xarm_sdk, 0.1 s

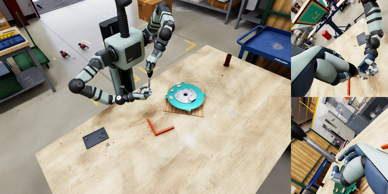R 433 -128 200, -3 97 25, 100 5 -7, 7, tips 14 25 91, 15 54 92, 6 36 62, -8 34 55. L 449 -123 356, -10 -10 -99, -24 97 -7, 27, tips 13 -19 104, 20 -59 105, 4 -58 106, -9 -36 47. Base. Camera 1077 -656 983, -55 42 -72, 66 75 -7
right.set_servo_cartesian([432.8, -128.1, 199.6, -15.8, -74.9, -71.8])
right.set_gripper_position(79)
right.move_thumb(14.3, 25.2, 90.5)
right.move_index(14.6, 54.2, 91.6)
right.move_middle(5.6, 36.4, 62.2)
right.move_ring(-8.4, 33.6, 54.9)
left.set_servo_cartesian([448.7, -122.5, 355.6, -175.9, -6.9, -166.6])
left.set_gripper_position(283)
left.move_thumb(13.4, -18.8, 104.5)
left.move_index(19.6, -58.7, 105.3)
left.move_middle(4.0, -57.7, 105.7)
left.move_ring(-8.5, -36.1, 46.8)
base.move(0.0, 0.0, 0.0)

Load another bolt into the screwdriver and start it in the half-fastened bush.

right.set_servo_cartesian([432.6, -128.1, 199.8, -15.8, -74.9, -71.9])
right.move_thumb(14.2, 25.3, 90.5)
right.move_index(14.6, 54.8, 91.7)
right.move_middle(5.6, 36.6, 61.7)
right.move_ring(-8.4, 33.7, 54.6)
left.set_servo_cartesian([448.6, -122.4, 356.6, -175.9, -6.9, -166.6])
left.set_gripper_position(125)
left.move_thumb(15.5, -48.8, 93.5)
left.move_index(18.5, -42.7, 100.3)
left.move_middle(4.7, -43.8, 100.0)
base.move(0.0, -0.2, 0.0)
